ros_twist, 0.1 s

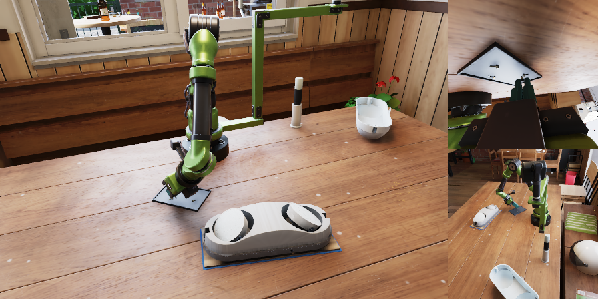R 242 -156 35, -60 -29 -74, 43 -90 0, 6. Camera 967 -203 556, -84 24 -49, 30 95 -5

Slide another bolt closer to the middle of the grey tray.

twist: {linear: {x: 0.021, y: 0.021, z: -0.033}, angular: {x: -0.06, y: 0.06, z: 0.09}}
gripper: {position: 0.007}
